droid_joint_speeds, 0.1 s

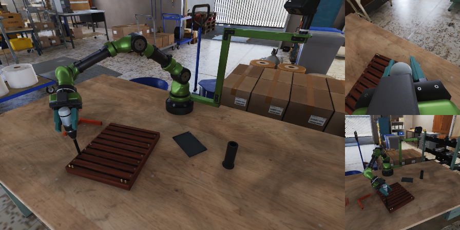R joints 25 46 -4 65 41 77 -121, 608 -122 195, 57 57 -59, 71 -71 0, 41. Camera 871 459 586, -72 -42 -54, -51 86 1

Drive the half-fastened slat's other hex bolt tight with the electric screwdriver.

[0.00, -0.01, 0.00, 0.01, 0.00, 0.00, 0.00, 0.66]
